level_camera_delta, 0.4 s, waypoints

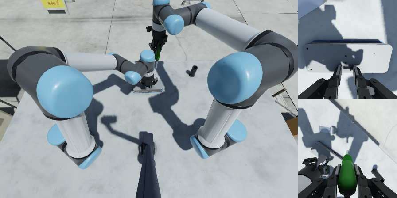R 56 594 660, 0 100 0, 75 0 66, 31. L -7 782 513, 0 100 0, 100 0 6, 28. Camera 845, 0 89 46, 100 0 0

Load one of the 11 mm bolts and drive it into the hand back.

R500499500499499500490 L501489500500499501499
